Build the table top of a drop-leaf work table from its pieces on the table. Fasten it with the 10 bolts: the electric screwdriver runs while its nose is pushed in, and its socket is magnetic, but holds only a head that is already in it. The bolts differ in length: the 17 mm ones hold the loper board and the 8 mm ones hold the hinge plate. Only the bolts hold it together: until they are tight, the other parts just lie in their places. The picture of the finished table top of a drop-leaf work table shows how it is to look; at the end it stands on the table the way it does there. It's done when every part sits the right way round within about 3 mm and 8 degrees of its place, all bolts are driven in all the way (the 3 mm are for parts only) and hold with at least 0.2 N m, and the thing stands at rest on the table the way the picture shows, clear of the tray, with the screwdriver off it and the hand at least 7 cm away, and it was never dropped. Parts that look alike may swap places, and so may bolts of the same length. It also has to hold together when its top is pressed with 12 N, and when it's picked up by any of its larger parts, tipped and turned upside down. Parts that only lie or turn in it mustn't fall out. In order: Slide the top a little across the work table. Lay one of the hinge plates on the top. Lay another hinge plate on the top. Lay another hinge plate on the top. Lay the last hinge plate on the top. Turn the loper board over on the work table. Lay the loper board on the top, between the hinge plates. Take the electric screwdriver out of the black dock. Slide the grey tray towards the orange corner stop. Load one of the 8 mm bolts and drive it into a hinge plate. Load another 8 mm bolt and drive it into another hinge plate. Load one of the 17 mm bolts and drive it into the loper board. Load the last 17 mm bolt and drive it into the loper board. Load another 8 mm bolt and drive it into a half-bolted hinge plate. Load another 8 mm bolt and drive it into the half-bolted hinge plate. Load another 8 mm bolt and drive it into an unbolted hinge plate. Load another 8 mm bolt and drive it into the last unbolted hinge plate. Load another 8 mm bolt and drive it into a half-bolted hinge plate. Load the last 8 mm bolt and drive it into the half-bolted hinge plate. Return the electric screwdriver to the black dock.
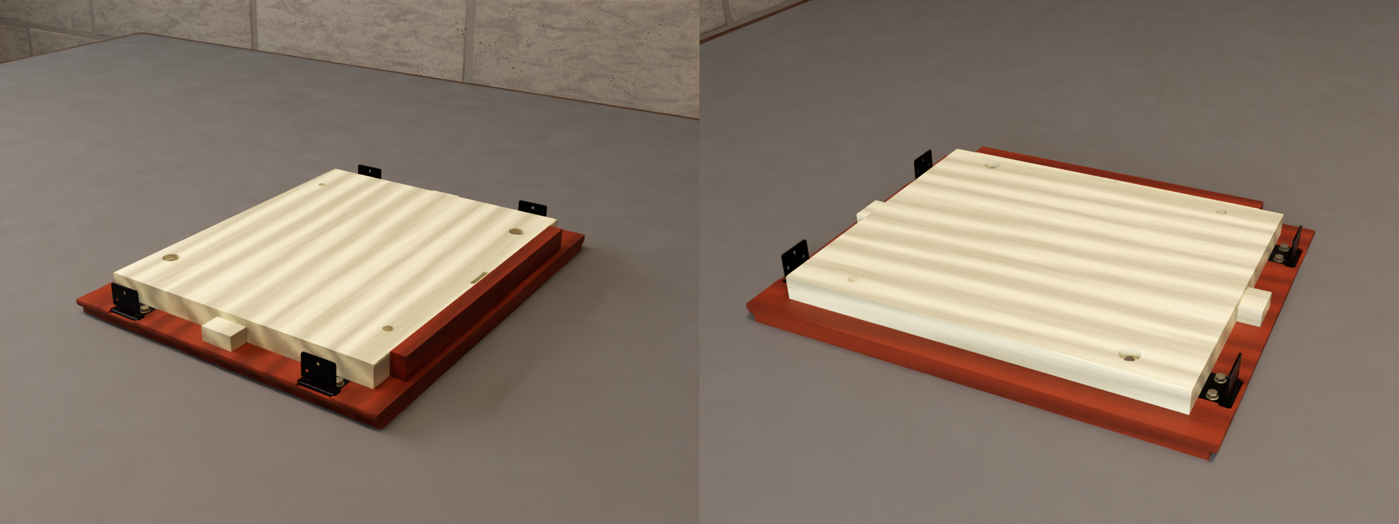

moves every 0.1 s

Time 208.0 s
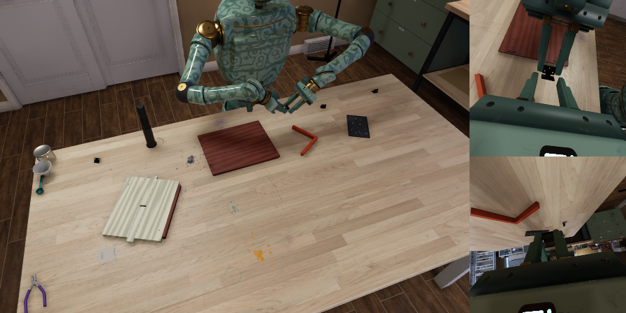C548 R554728524571566524468500595024e446704526 L557729527430567475467501594038e647678589

L516487506
L524483508
R499500501497497500500 L533483511
R497501501493493500500 L539486513499501500500
R495502501487487500500 L541490515497503499500
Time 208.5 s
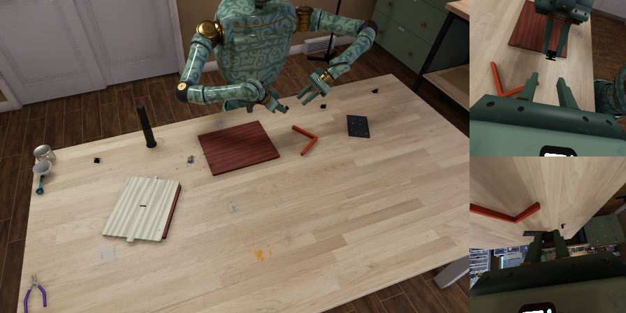C548 R554729524569568524462507592024e446703525 L574721532430567475468502595038e654675601

R493503501482481501500 L538493515494506498500
R491505501480478501500 L532497514489512496500
R491505501479476501500 L526501513483517495500
R491504501480476501500 L522503513479520493500
R491504501481475501500 L521503513478520493500
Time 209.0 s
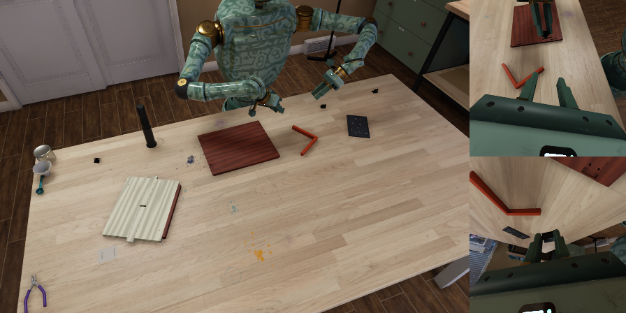C548 R550731524558578524428535560024e446697523 L589721539430566474495531595038e659678616

R491505502481474501500 L520503512477521492500
R491505501481474501500 L520504511477520492500
R491504501482474501500 L520505512477520492500
R491504501483473501500 L520505513477520491500
R491504501483473501500 L520505512478520490500
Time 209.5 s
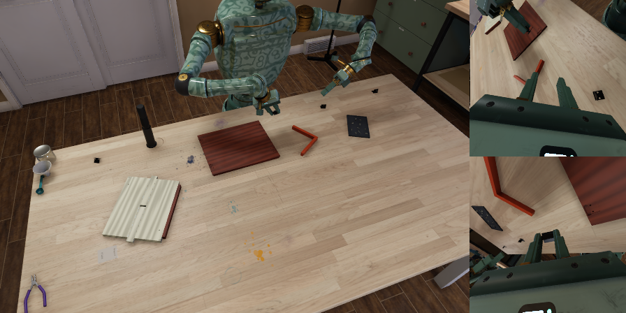C548 R545734525545586522411545506024e448690521 L600724545430566472534565569038e660681627

R490505500483472501500 L521505512478520490500
R490504500485472502500 L522505512478520489500
R491504501485472502500 L522505512477520489500
R491505501486472502500 L522505512478520489500
R491505501487472503500 L522505512479519488500
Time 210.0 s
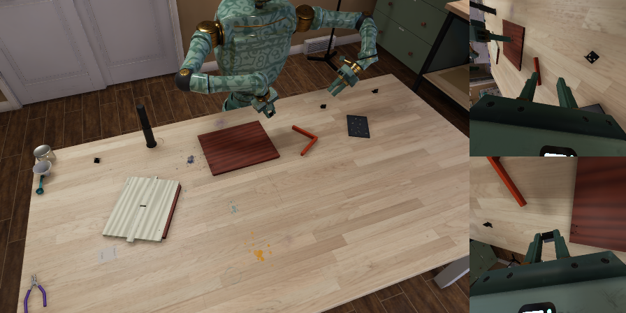C548 R540737525532593517422537449024e449684519 L612727551433568470565573521038e660681637

R490504500488471503500 L522505512479520487500
R491504500488470503500e506483497 L522505513479520487500
R490504500489471504500 L522506513481520487500
R490503500489471504500 L522505512481520486500
R490503501490470504500 L522505512481521485500
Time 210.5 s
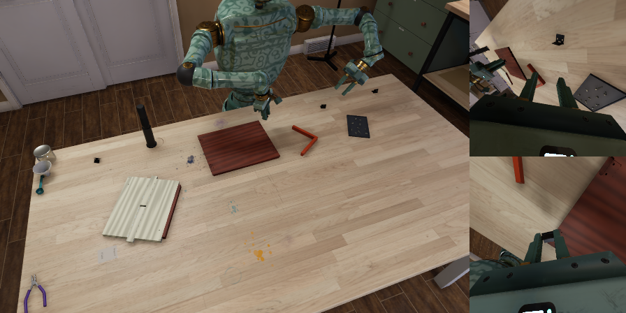C548 R535739525518598511461517410024e452676518 L625730557439572468579553469038e660678646

R491504501491470505500 L522506512482521485500
R491504500492470506500 L523506513483521485500
R491504500493470506500 L524506513484522484500
R490504500494470506500 L524506513484523483500
R491505500495472506500 L524506514485523483500
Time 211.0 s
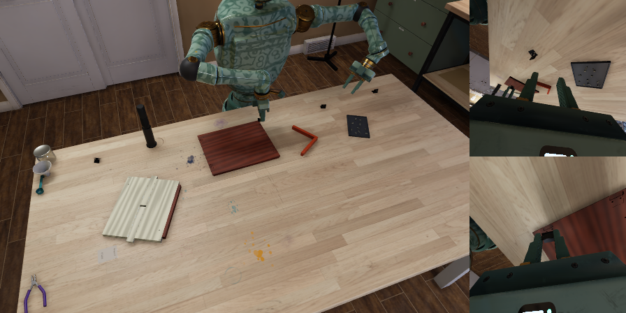C548 R530742526504600503514503401024e457670517 L637733563447579468567515427038e659676652

R493508501496478505500 L524506514487523483500
R495510501497485503500 L525506513488524483500
R497510500498492501500 L524506513489524483500
R499508500 L524506514490525483500
R500504501500500500500 L525506514491526483500
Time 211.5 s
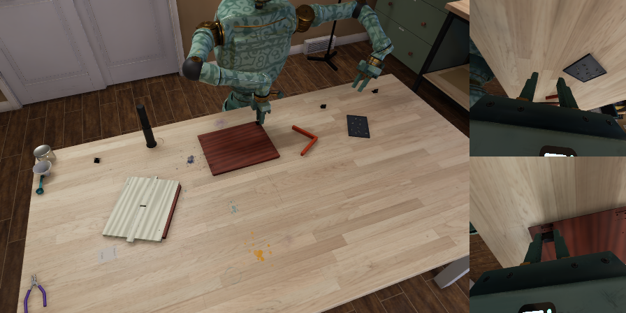C548 R528746526500600500533500406024e459669517 L650736570459587471527481406038e657673656

L524506514492526484500
L524506514493526484500
L524506515494527484500e499502504
L524506514496528484500
L525506514497528485500
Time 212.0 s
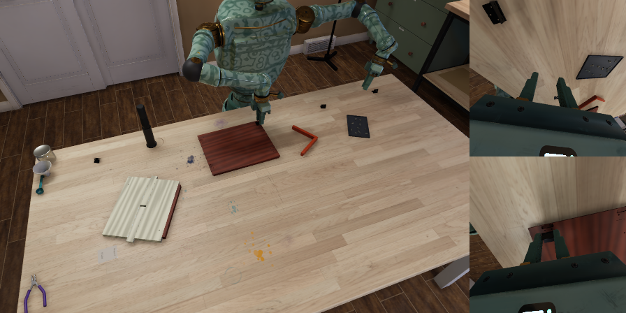C548 R528747526499600500532500405024e459670517 L663739577473594479471471409038e657673658

L525504514498528486500
L524505516500528486500
L524506515501528487500
L523506514501528488500
L523506515503529489500
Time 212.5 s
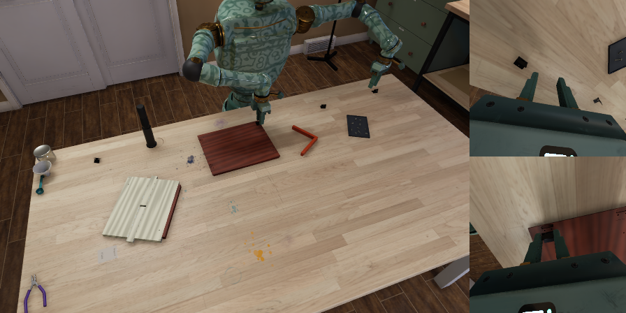C548 R528747526499600500532500405024e459670517 L676743586487599489424484438038e657673658

L523505515504529490500
L522505514505528491500
L520504513505526492500
L515503509504520494500
L511502506502513495500
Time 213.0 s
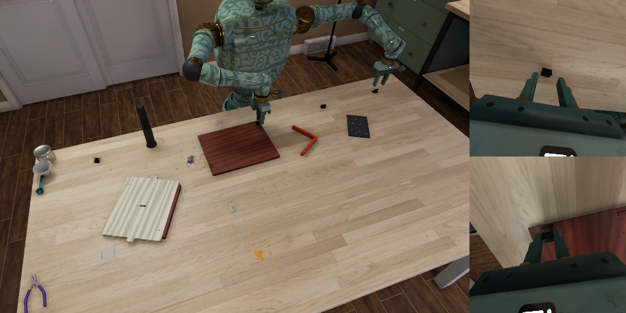C548 R528747526499600500532500405024e459670517 L686745592499600500403499477038e657674657

L505500503501506497500
L501499502
hold
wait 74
R500500500
R500501500499500500500
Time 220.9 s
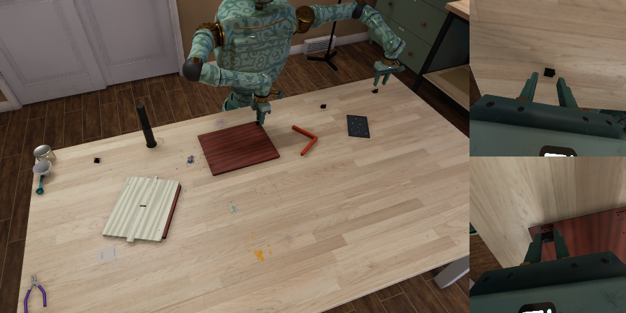C548 R528747526499600500532500405024e459670517 L687745593501600501402501480038e657674657

R501503501498500499500
R501504501497500499500
R501504501497500499500
R502504501496500499500
R502505502496500498500
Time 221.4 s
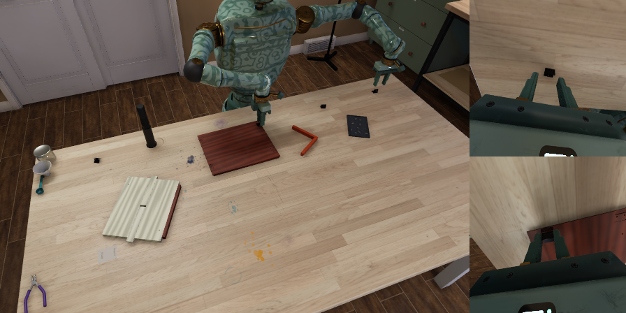C548 R529749526501600494532494406024e460671516 L687745593501600501402501480038e657674657

R502505501496500498500
R501504501497500499500
R501503501497500499500
R501503501497500499500
R501503500
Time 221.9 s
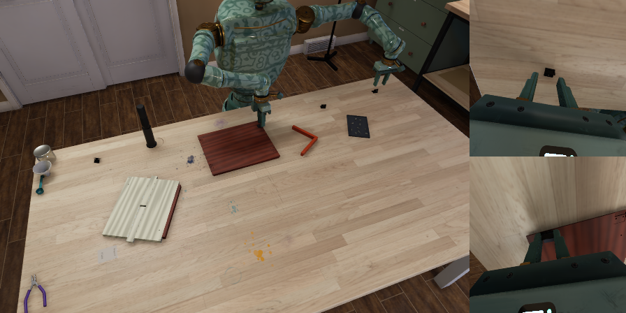C548 R530751526504599489532488406024e461672516 L687745593501600501402501480038e657674657

R500502500
R499502500
R500500500
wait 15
R499501501
hold
R498502500
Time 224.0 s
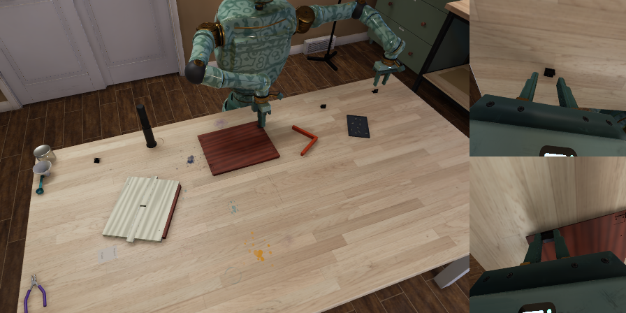C548 R530752526504599488532488406024e461673516 L687745593501600501402501480038e657674657

R497502501500500500500
R497503501
R498502502
R499500502
R499500503502500501500
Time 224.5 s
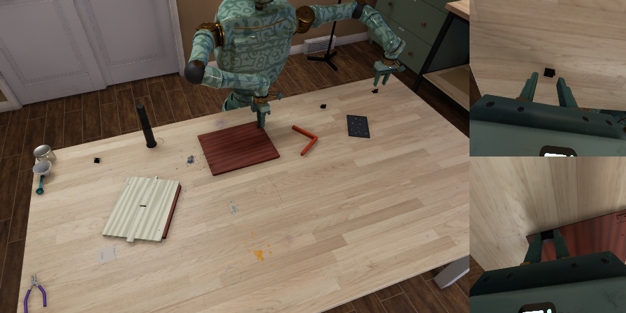C548 R529752527504599488532487406024e461673516 L687745593501600501402501480038e657674657

R499500503504500501500
R499501502506500502500
R499501501508500503500
R499501501507500502500
R500501500505500501500
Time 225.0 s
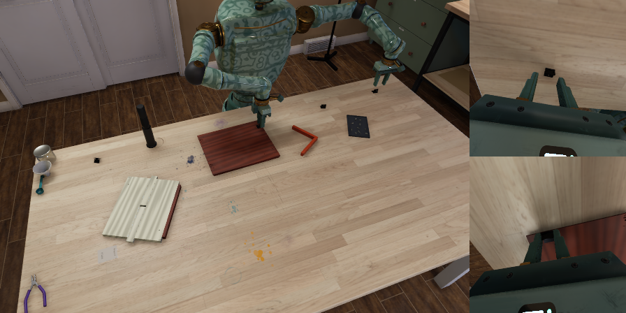C548 R529753527500600498533498406024e461674516 L687745593501600501402501480038e657674657

hold
R500501499
hold
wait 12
R499500500
R499499500500500500514
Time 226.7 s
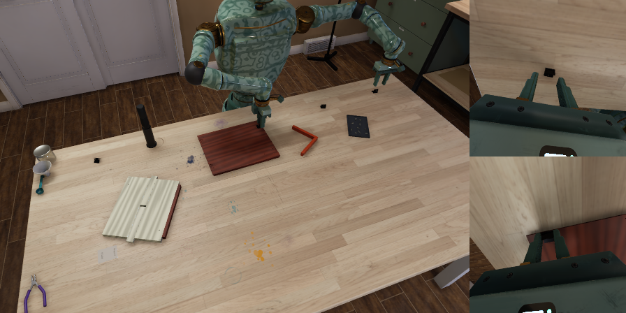C548 R529753527500600500533500406024e461674516 L687745593501600501402501480038e657674657

R499499501500500500513
hold
R500499500
R500498500
R500495500
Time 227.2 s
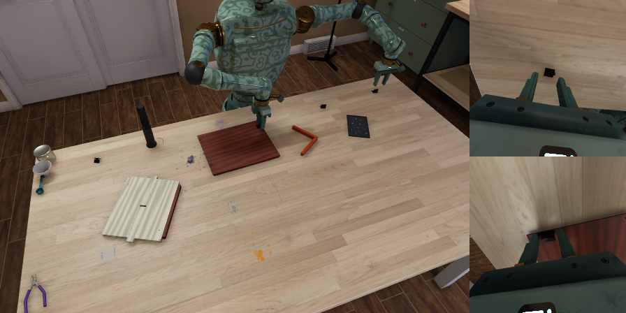C548 R529752527500600501533500406037e461674516 L687745593501600501402501480038e657674657

R500490500
R500483500
R500478500
R500480500
R500486501
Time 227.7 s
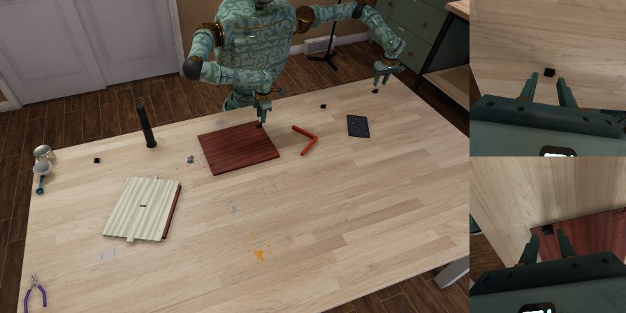C548 R529743527500600500533500406037e460669517 L687745593501600501402501480038e657674657

R500493501
hold
R500499500
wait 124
L499502500
L498506499
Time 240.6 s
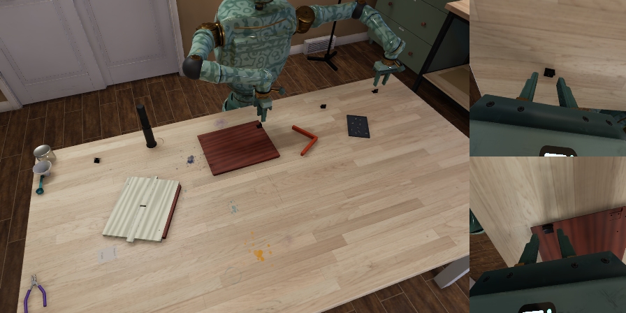C548 R529742527500600500533500406037e459668517 L687746593501600501402501480038e657674657

L498511497
L498515497
L498515498
L499513499
L499510500
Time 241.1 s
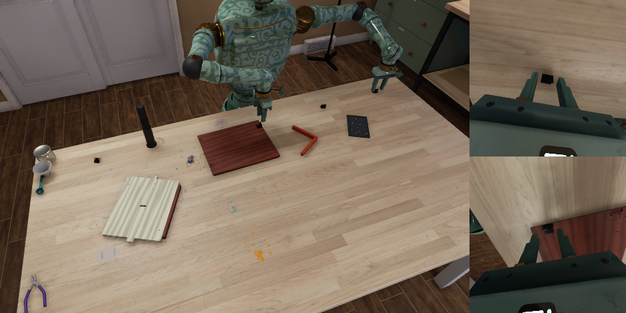C548 R529742527500600500533500406037e459668517 L686753591501600501402501480038e658676654

L499508500
L500505500
L500503500
hold
hold
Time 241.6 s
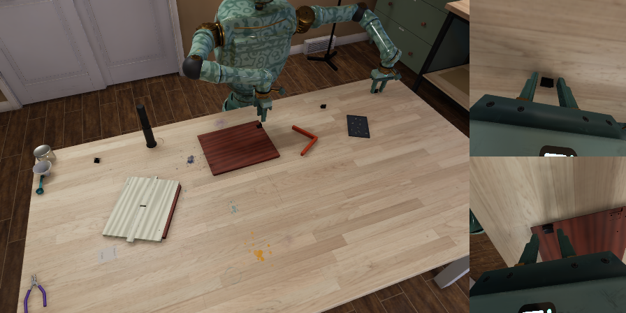C548 R529742527500600500533500406037e459668517 L686756591501600501402501480038e658676654

hold
L500500500500500500462
hold
hold
L500499501
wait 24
L500498500
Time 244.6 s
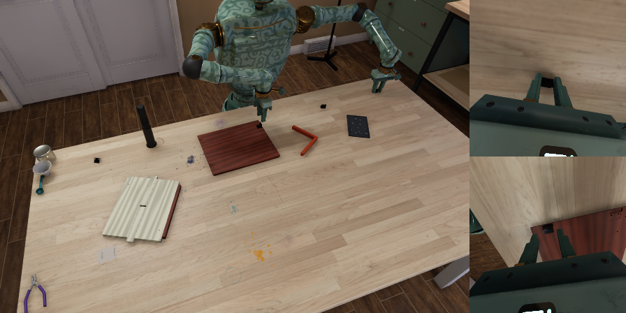C548 R529742527500600500533500406037e459668517 L686756591501600501402501480024e658676654

R500499501501500499500 L499494500
R501497501502499498500 L498487500500499500500
R501495500503498497500 L495479498499498501500
R502493500504498496500 L490475496498496502500
R503492500506498495500 L478478489496492503500
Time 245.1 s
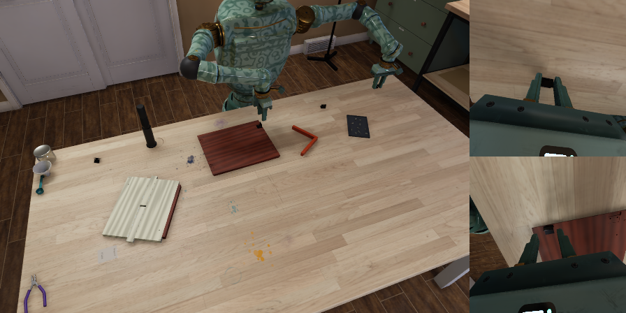C548 R530740527505600506535504407037e457668517 L682747590499600499403499475024e658674656

R504490499507497494500 L467483483495487505500
R505488498508497492500 L460487478494484508500
R505487498508497490500 L456490477494483509500
R506486499508498489500 L454492476494482510500
R506486499508499489500 L453493476495483510500
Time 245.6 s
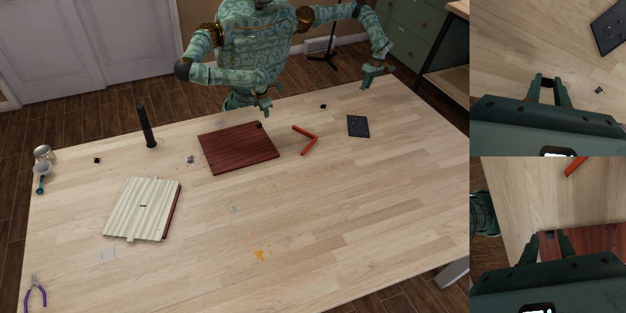C548 R533733526520596521541511409037e450671518 L661741577488598486416482448024e657673657

R507486498507499488500 L453493476495483511500
R507486497506500487500 L454493476496483512500
R507485497505501487500 L454493476497483513500
R507485498505502487500 L453492476499484513500
R507486497504503487500 L454492477500485513500
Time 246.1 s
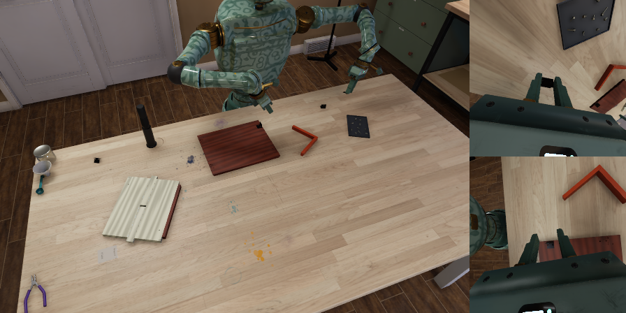C548 R537725524542586530542510410037e443676520 L636737564473593476442464427024e659676651

R507486497503504486500 L453493477500485513500
R507486497502505486500 L453494477501485513500
R506486496501505487500 L454494478502485514500e503510475
R507488496501505488500 L454494477503486514500
R507491498500505489500 L455494477504486514500
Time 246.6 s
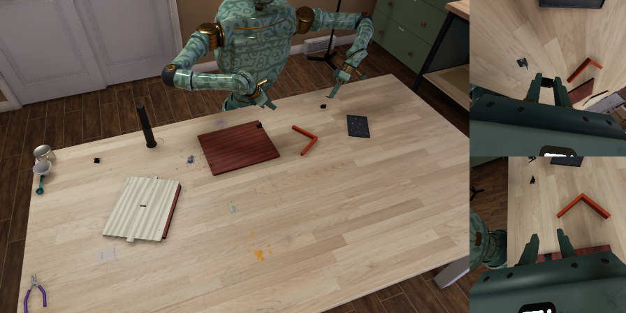C548 R541719522563573527536504407037e436681523 L611734552458586470473457414024e661682639

R507494499500504491500 L455494478506487514500
R507497501500503494500 L456494478506487514500
R508501501500502496500 L455494478507488514500
R509504502 L455495478508489514500
R509506503500501499500 L454495478509489514500
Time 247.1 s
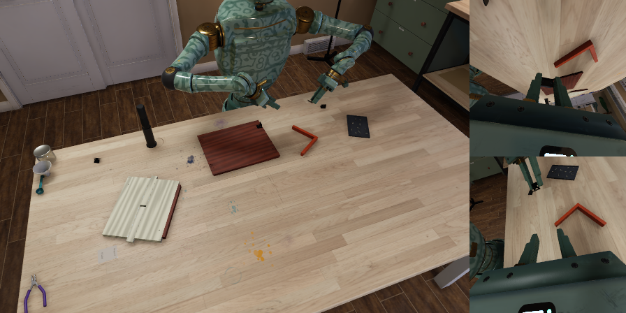C548 R545719523570567524532501405037e435685524 L587731540443577471504467406024e659690620

R509508503e507501498 L454495478510489514500
R508508503 L455495479511489513500
R507507503 L455496479512490512500
R505505503 L457498480512491511500
R504504502 L461498482511492511500
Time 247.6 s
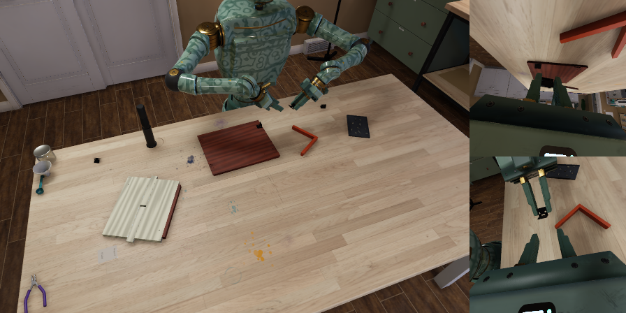C548 R549723524570567524532501405037e438686523 L564730528432569476526492404024e650695598

R503502502 L471498487508494508500
R502501501 L481498491506496505500
L492499496
hold
hold
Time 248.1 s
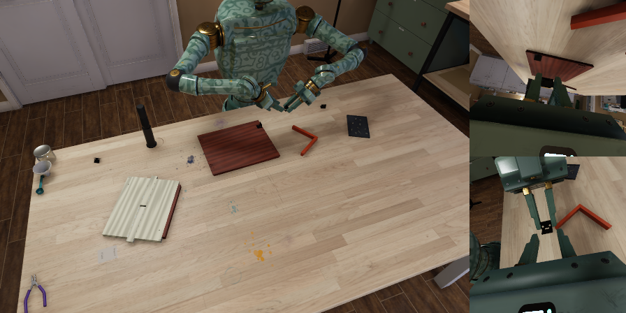C548 R550723524570567524532501405037e439686522 L557730525428566477531501405024e645697591

hold
hold
hold
hold
L500499500
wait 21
R501501501
R502502502
R504504503
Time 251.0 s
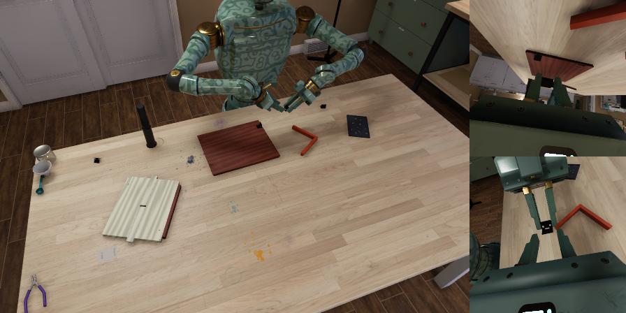C548 R550724524570567524532501405037e440687522 L557729525429566477531501405024e645697591

R507506504
R508507504
R506506503
R504504502
R502502502
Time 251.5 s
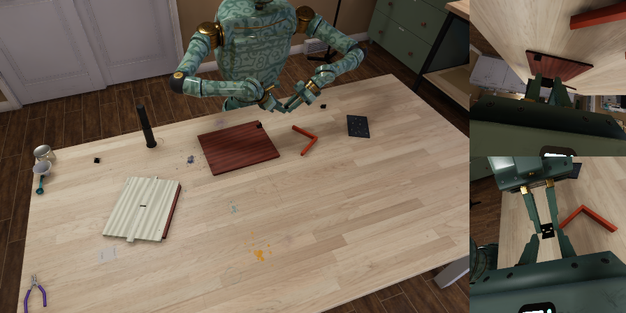C548 R553727526570567524532501405037e443688521 L557729525429566477531501405024e645697591

R501501501
hold
hold
R500499501500500499464
hold
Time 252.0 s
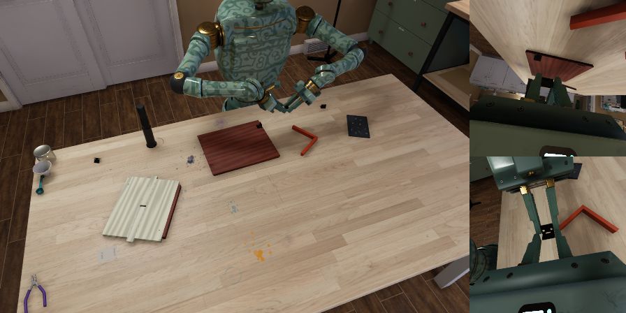C548 R554727526571566524532500405024e443689521 L557729525428566477531501405024e645697591

R500499500500500500500
L501500500500499500500
L500500500
hold
R499499501
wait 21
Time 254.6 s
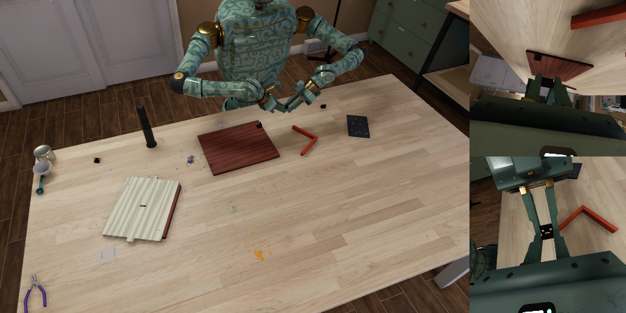C548 R554727526571567524532501405024e443689521 L557729525428566477531501405024e645697591

L500500500500500500515
L500500500500500500514
hold
hold
L500499501
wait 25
L501499501
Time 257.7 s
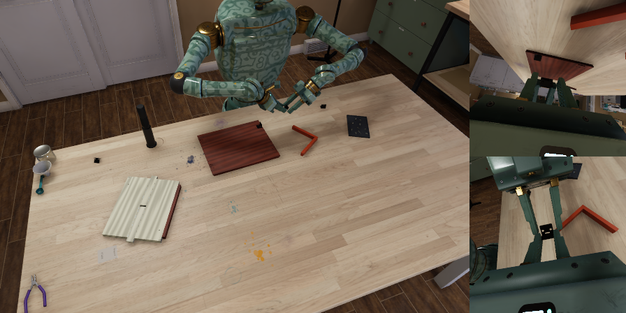C548 R554727526571566524532501405024e443689521 L557730525428566477531501405038e645697591

L503496501
L507493503
L513488505
R500500500501501501500 L520485508
R499501499503504502500 L528484510
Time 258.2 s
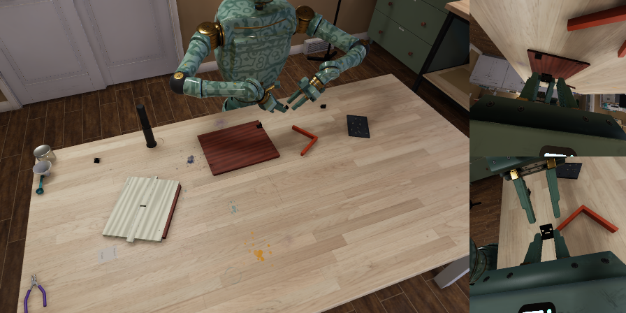C548 R554727526571567524531501405024e443689521 L562725527428566477531501405038e649695595

R499501496506507505500 L534486512
R498503492510513509500 L538489514
R498505490514518513500 L541491514500500500500e515488532
R497505488515521515500 L542491514
R497505487515523515500 L542491514
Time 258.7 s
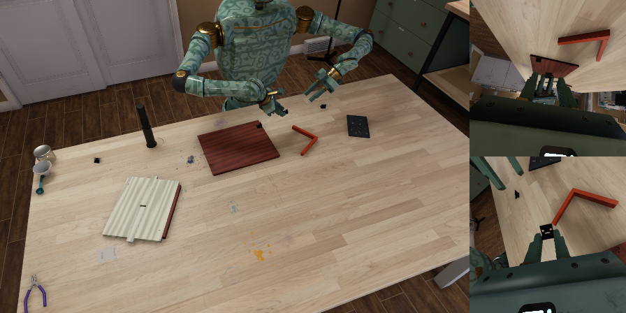C548 R553729521564574521504524403024e446686520 L583719534429566476532501405038e657689611

R496506487515524514500 L540491514
R496506488514525514500 L535492512
R496505487514525514500 L525494508
R496504487513526513500 L515497505
R496505487512527513500 L507499503
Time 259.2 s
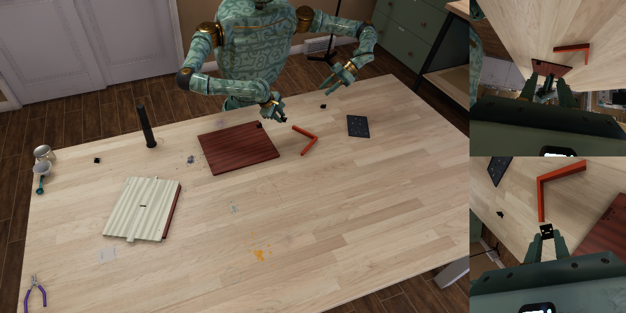C548 R551733514552584516453543423024e451682518 L599716539428566477532501405038e659686622

R496504487511527513500
R497504488511527512500
R496505488510527512500e512491497
R496505488509527511500 L500499500
R497504488508528511500
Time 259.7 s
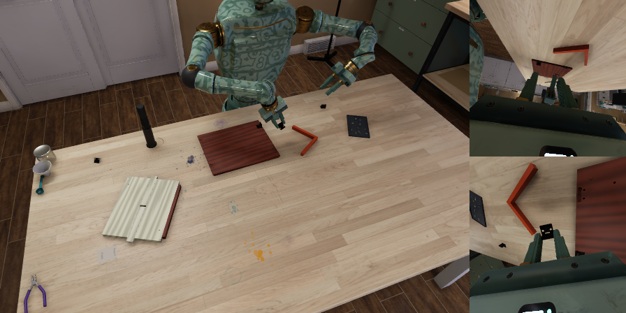C548 R549736506538592510415539466024e457678517 L599716539428566477531501405038e660686622

R497504488507529511500
R496504488507530510500
R496504488506529509500
R497504489506529509500
R497504489505530509500
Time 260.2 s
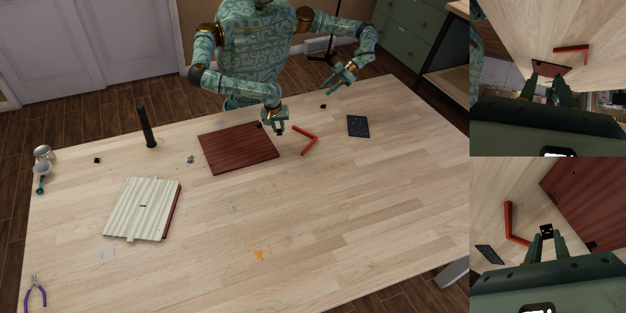C548 R548738499525597505405523521024e464677516 L599716539429566477531501405038e660686622

R496504489504530509500
R496504488503529509500
R497504488503530509500
R497504488502531508500
R497503489501531507500
